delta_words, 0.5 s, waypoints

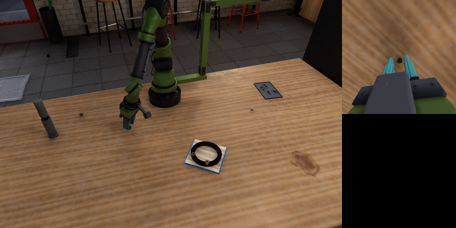R -209 751 818, -23 97 11, 42 0 91, 30. Camera 782, -1 65 76, 100 2 0

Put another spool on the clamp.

R down 14 close 21
